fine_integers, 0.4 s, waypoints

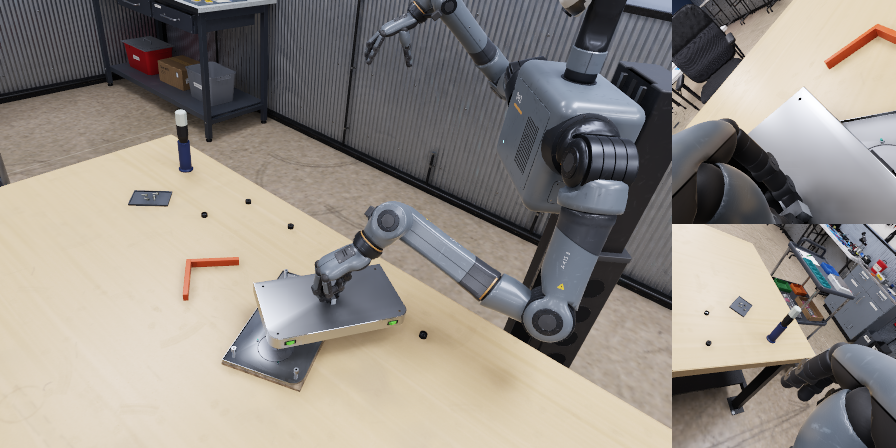R 388 -466 423, 0 0 -100, 100 0 0, 96, tips 17 -13 122, 29 106 123, 6 107 125, -18 107 121. L 510 208 113, 1 0 -100, -94 -33 -1, 4, tips 17 -35 124, 24 -55 125, 6 -55 124, -14 -42 56. Base. Camera 542 996 848, -3 -82 -57, -100 -3 9
38798,-46609,42341,22189,22206,5,9600,1685,-1264,12196,2906,10598,12349,560,10690,12459,-1797,10680,12108,51033,20835,11309,-25579,18154,-199,363,1666,-3489,12381,2419,-5501,12499,560,-5502,12410,-1353,-4249,5637,0,0,0

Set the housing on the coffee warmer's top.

38749,-46634,42345,22189,22208,16,9600,1683,-1259,12197,2905,10594,12350,560,10686,12460,-1797,10676,12109,52401,21239,11016,-27996,13950,-90,0,2342,-7212,10574,2221,-3232,11383,560,-3821,11387,-1340,-4235,5654,-1,0,1
